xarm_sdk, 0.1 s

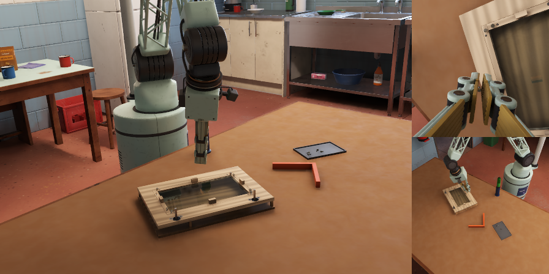R 41 -581 106, 1 32 -95, -37 -88 -30, 6. Base. Camera -254 -1656 574, 26 90 -35, 95 -30 -5
arm.set_servo_cartesian([41.5, -581.4, 105.7, -162.2, 6.2, -20.7])
arm.set_gripper_position(28)
base.move(0.0, 0.0, 0.0)

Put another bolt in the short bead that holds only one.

arm.set_servo_cartesian([6.7, -588.7, 104.8, -167.1, 7.5, -28.7])
arm.set_gripper_position(29)
base.move(0.1, 0.1, 0.0)
